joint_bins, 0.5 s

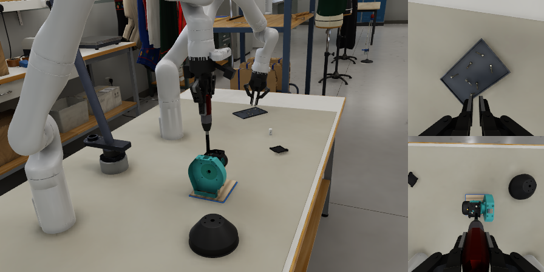R joints 17 29 -46 82 21 77 -62, 388 -3 281, 0 0 -100, 2 -100 0, 30. L joints -35 42 25 97 -13 55 -39, 322 680 77, -17 -9 -98, 96 22 -18, 10. Camera 821 -890 605, -41 82 -39, 90 42 -6

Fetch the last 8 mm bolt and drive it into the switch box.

128 128 128 128 128 128 128 1 126 133 130 134 123 114 122 30
